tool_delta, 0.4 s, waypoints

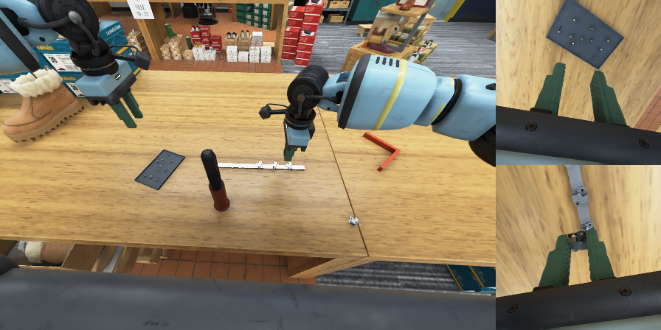R 123 391 340, -2 100 0, 5 0 100, 19. L -296 277 363, 0 100 0, -4 0 -100, 30. Base. Camera 1238, 0 80 61, 100 0 0

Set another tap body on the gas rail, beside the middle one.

R499501500500500500481 L501499500500500500500 B500532500
